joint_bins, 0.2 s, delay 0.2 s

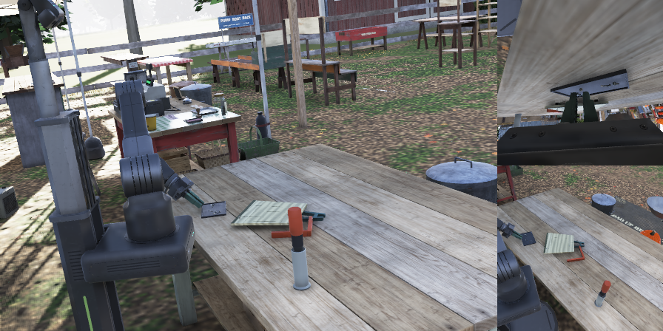R joints -102 71 82 -43 68 -25, 150 487 36, 71 -29 -64, 38 92 0, 9. Torso joints 491. Base. Camera 412 -1543 740, -3 96 -27, 99 -1 -11

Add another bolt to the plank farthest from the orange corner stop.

133 131 125 131 130 129 22 128 128 128 128
